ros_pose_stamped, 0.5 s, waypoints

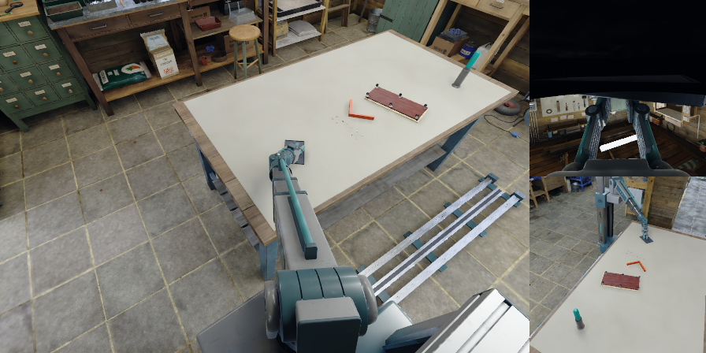R 639 -459 29, 40 -83 -39, 90 44 -1, 20. Base. Camera 18 130 902, 51 -33 -79, -54 -84 0
pose: {position: {x: 0.6392, y: -0.4590, z: 0.0290}, orientation: {x: 0.440, y: 0.708, z: -0.298, w: 0.465}}
gripper: {position: 0.0199}
base: {forward: 0.0000, left: 0.0000, turn_left: 0.000}

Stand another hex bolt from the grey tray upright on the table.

pose: {position: {x: 0.6362, y: -0.4605, z: 0.0252}, orientation: {x: 0.441, y: 0.708, z: -0.298, w: 0.465}}
gripper: {position: 0.0099}
base: {forward: 0.0000, left: -0.0002, turn_left: 0.000}
